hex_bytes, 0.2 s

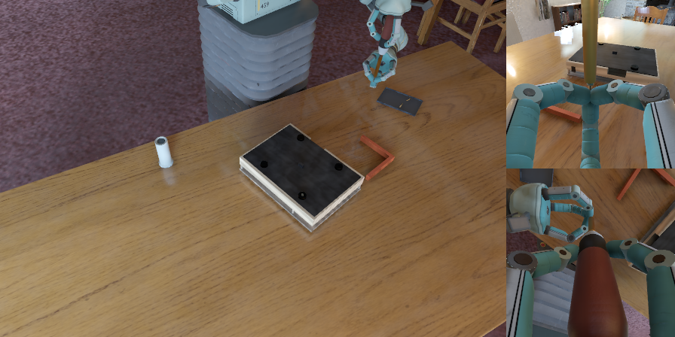R 393 665 1053, 0 100 -1, -74 0 -67, 25, tips 0 -21 145, 23 13 146, -12 7 142. L 399 822 1048, -46 12 -88, -80 -50 34, 0, tips 0 7 133, 7 -4 133, -7 -4 132. Base. Camera 1002, 1 77 64, 100 -1 0

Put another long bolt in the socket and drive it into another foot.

802801822800800800EDC800800800800800800800800800800800800800800800FFF800800800800800800800800800800800800
